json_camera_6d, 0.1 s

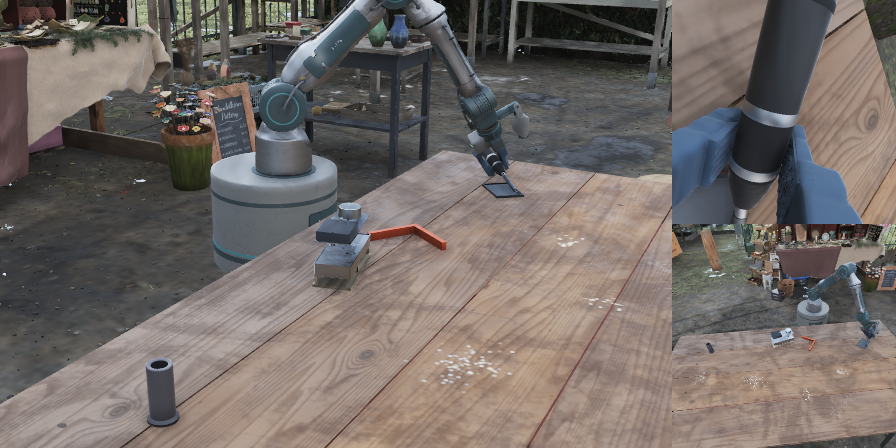R 471 -168 2364, 39 61 69, 87 -49 -7, 30. Base. Camera 703, 1 -94 -34
{"arm": {"position": [0.471, -0.168, 2.364], "rotation": [-0.298, -0.629, 0.718, 0.871, -0.488, -0.066], "gripper": 0.030}, "base": [0.000, 0.000, 0.000]}

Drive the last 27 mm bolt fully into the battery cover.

{"arm": {"position": [0.473, -0.167, 2.360], "rotation": [-0.296, -0.632, 0.716, 0.872, -0.485, -0.067], "gripper": 0.000}, "base": [0.000, 0.000, 0.000]}
